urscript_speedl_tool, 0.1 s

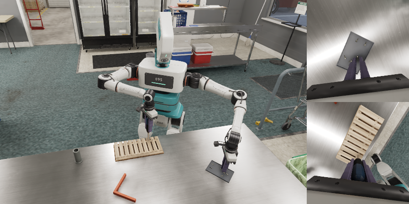R -7 899 1040, 0 100 0, -55 0 83, 30. L 462 1020 818, 0 100 0, 5 0 100, 13. Base. Camera 1035, 2 55 83, 100 -3 0

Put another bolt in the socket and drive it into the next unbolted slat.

speedl(in_tool([0.000, 0.000, 0.000, 0.00, 0.00, 0.00]), a=5) # right
rq_move(255) # right
speedl(in_tool([0.000, 0.000, 0.000, 0.00, 0.00, 0.00]), a=5) # left
rq_move(237) # left
set_base([0.000, 0.000, 0.00])
